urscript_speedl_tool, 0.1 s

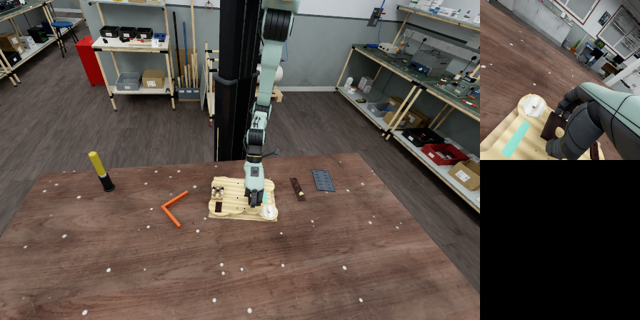R 132 759 585, 1 100 -2, -1 -2 -100, 53, tips 19 16 149, 31 87 150, 8 88 149, -14 51 68. Base. Camera 1592, 6 68 73, 100 -9 0

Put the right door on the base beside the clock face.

speedl(in_tool([-0.011, -0.001, 0.083, 0.00, 0.00, 0.00]), a=5)
rq_move(170)
set_thumb([0.000, 0.000, 0.000])
set_index([0.000, 0.000, 0.000])
set_middle([0.000, 0.000, 0.000])
set_ring([0.000, 0.000, 0.000])
set_base([0.000, 0.000, 0.00])
